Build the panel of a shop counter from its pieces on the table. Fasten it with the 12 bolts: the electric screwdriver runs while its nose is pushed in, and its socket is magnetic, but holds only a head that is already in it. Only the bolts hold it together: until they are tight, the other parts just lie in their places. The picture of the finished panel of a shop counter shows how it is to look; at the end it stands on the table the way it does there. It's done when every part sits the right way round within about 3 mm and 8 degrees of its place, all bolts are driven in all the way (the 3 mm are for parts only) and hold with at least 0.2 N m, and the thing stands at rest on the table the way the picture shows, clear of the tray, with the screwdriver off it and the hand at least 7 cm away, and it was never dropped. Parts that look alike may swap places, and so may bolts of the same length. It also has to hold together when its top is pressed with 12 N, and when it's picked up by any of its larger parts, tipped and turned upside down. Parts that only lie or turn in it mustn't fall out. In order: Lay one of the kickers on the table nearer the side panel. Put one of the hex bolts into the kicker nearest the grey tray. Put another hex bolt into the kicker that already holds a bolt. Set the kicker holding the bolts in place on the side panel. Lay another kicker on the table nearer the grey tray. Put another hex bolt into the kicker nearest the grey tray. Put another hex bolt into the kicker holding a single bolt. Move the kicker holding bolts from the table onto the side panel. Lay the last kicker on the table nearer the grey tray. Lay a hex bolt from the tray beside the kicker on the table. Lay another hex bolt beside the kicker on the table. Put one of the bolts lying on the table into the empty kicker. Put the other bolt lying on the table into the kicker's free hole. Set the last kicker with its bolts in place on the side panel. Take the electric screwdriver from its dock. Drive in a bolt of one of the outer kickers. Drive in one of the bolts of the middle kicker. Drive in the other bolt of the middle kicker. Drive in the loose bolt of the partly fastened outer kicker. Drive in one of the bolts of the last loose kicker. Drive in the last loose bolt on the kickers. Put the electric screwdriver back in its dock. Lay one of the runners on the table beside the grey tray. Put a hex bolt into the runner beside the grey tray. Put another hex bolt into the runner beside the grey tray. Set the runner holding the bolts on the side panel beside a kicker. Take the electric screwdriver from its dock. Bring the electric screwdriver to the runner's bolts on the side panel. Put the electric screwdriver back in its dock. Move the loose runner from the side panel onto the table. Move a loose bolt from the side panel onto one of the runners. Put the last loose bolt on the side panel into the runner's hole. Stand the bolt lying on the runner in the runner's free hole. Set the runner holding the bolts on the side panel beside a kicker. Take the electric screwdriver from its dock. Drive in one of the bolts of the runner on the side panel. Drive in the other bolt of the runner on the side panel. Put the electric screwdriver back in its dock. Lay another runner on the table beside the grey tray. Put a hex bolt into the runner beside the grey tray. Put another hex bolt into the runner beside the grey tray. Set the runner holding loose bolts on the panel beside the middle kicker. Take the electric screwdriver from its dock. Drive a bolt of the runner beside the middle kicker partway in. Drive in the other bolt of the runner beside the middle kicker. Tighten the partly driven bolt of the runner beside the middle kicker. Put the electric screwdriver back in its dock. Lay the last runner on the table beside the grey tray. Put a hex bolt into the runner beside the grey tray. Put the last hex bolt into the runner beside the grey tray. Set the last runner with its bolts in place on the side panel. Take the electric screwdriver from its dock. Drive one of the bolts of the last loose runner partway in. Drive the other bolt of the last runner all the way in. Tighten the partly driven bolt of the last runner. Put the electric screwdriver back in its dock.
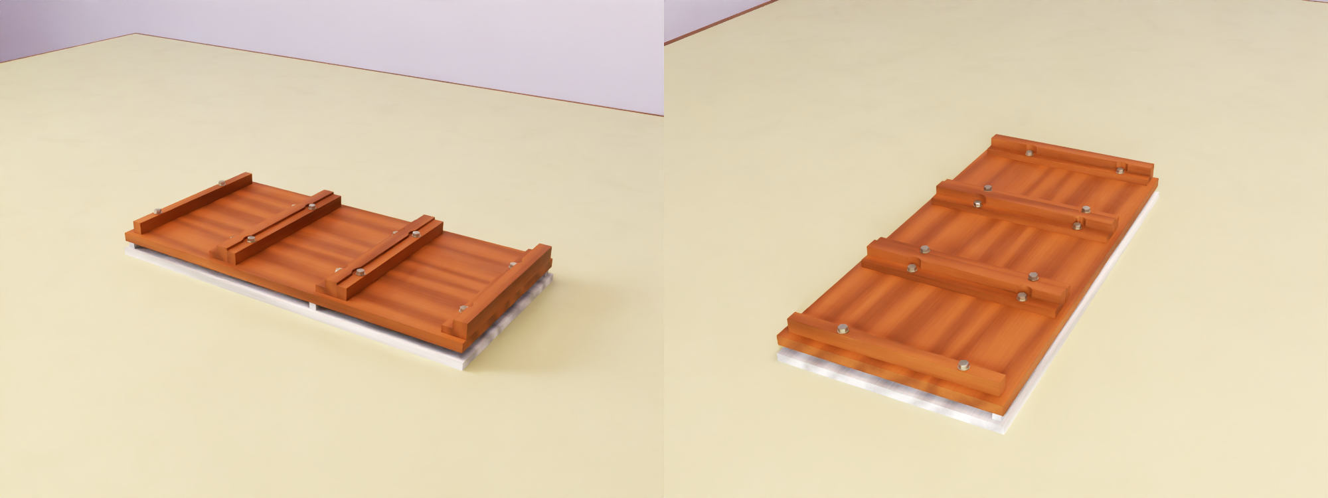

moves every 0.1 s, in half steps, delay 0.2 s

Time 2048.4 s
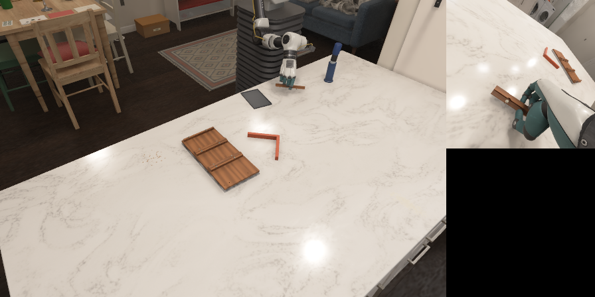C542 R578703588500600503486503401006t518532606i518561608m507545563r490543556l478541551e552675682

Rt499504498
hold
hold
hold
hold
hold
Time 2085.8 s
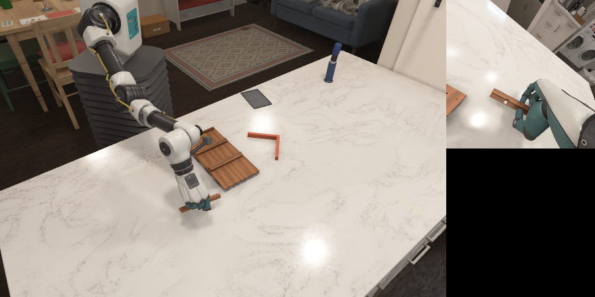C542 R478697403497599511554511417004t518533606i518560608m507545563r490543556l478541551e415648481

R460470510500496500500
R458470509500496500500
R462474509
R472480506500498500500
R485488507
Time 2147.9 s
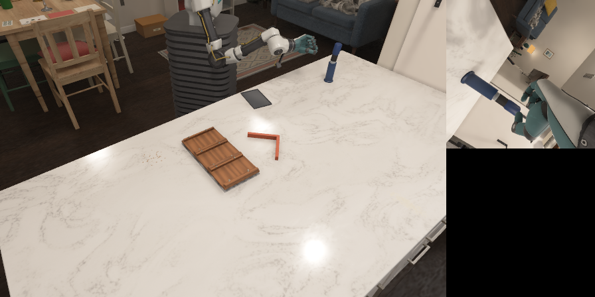C542 R615666616594509468532505595013t517527606i517567607m507543574r490540566l478539560e492683634

hold
hold
hold
R500496504
hold
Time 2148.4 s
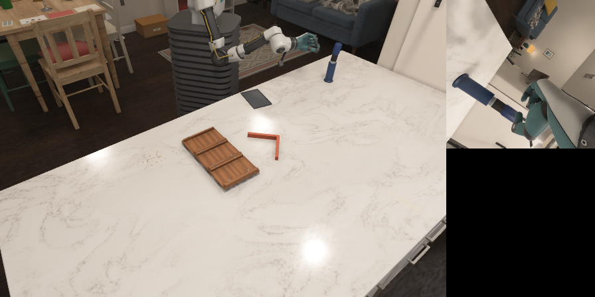C542 R617666618594509468532505595013t517527606i517567607m507543574r490540566l478539560e494683636

hold
hold
hold
hold
hold
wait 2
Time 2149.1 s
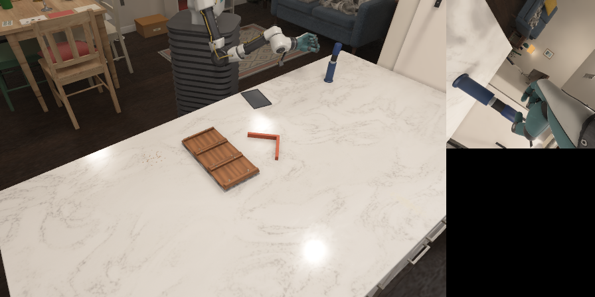C542 R617666619594509468532505595013t517527606i517567608m507543574r490540566l478539560e494683636

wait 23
Ri500500501
Rt501497504i499504507m499500505r500499501
Rt501486515i499517516m498506524r500498515l501498507
Rt500473518i501531516m498529544r498511540l501502529
Rt500469512i502531508m500551544r497550553l496528546
Rt499476502i502512501m501557527r497566538l492556537
Rt498487498i502505499m499537507r499553513l492560513
Rm499517499r501520499l496538496
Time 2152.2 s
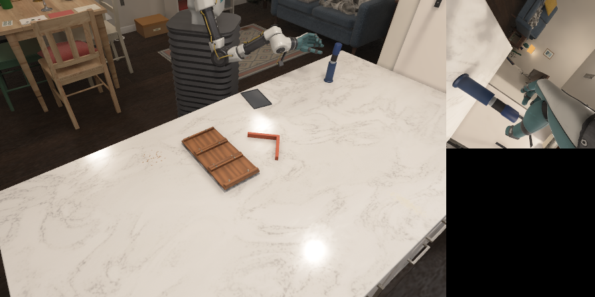C542 R617666619594509468532505595087t518494625i519603625m505589626r487582623l474564608e494683637

Rt498497499r501508498l500515494
Rl501506497
hold
Rm500501500
hold
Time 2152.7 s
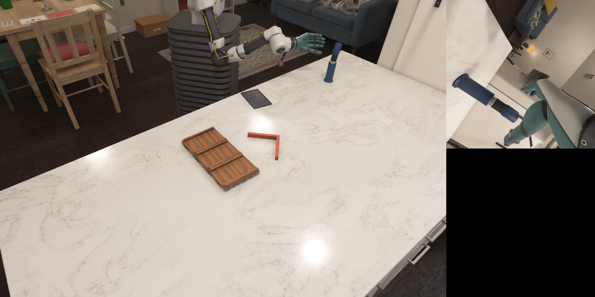C542 R617666619594509468532505595096t515488623i521605625m504606625r488607621l472604602e494683637

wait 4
R501496502t500507502i500495501m500495500r500495500l500496502
R509496500
R519496498i500496500m500495500r500495500
R533498496t500505501i500504499m500500501r500497500l500498501
R545500492t500512502i500501500m500498501
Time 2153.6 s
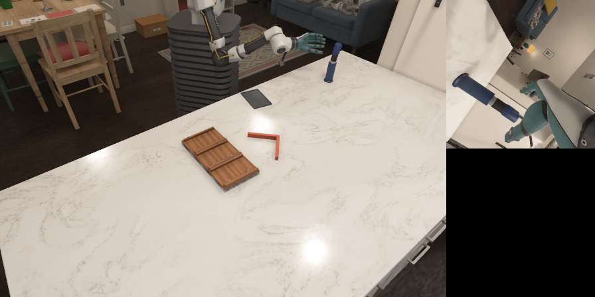C542 R619666618594509468532505595090t515494625i520596627m504602625r488602621l472601604e496683637

R555498490500498500500t500521502i500496501m500496501
R561498489t501525501i500489502m500493500
R566502489
R564504490t500481497i501507497m500502499l501498501
R558502488i501510497
